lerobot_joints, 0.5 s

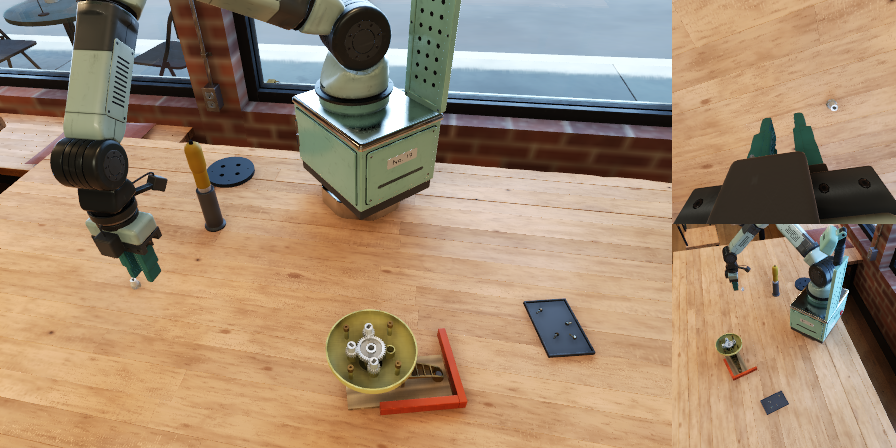R joints 16 59 38 95 -49 44 7, 511 56 108, 0 0 -100, 63 -78 0, 24. Camera 496 680 667, -39 -63 -67, -83 55 -4
{"j1.pos": 16.2, "j2.pos": 58.7, "j3.pos": 38.3, "j4.pos": 95.1, "j5.pos": -49.0, "j6.pos": 44.5, "j7.pos": 6.6, "grip.pos": 26}

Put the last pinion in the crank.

{"j1.pos": 20.8, "j2.pos": 63.9, "j3.pos": 34.2, "j4.pos": 88.4, "j5.pos": -47.9, "j6.pos": 43.3, "j7.pos": 4.1, "grip.pos": 26}
